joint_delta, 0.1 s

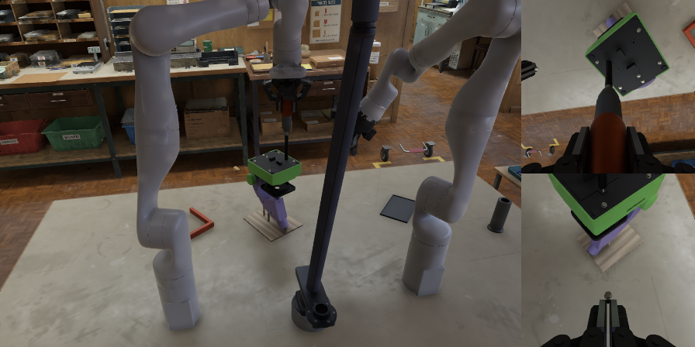R joints -62 7 -65 119 -31 54 94, 367 -173 278, 9 52 -85, 98 -18 0, 2. L joints 17 18 -56 72 31 87 121, 383 -14 440, 32 -7 -94, 18 98 -1, 34. Camera -644 199 813, 86 -11 -50, -14 -99 -3

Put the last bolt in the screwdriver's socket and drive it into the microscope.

R500500500500500500500498 L499499500505500496499466
